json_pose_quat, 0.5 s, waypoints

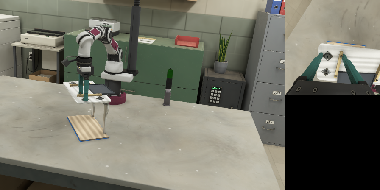R 542 13 205, 0 0 -100, -80 -60 0, 66. Camera 1778 473 669, -94 -15 -32, -19 98 9
{"arm": {"position": [0.542, 0.013, 0.205], "rotation": [0.001, 0.894, -0.447, 0.000], "gripper": 0.066}}

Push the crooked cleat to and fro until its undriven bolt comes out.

{"arm": {"position": [0.544, 0.013, 0.204], "rotation": [0.004, 0.895, -0.446, -0.001], "gripper": 0.055}}
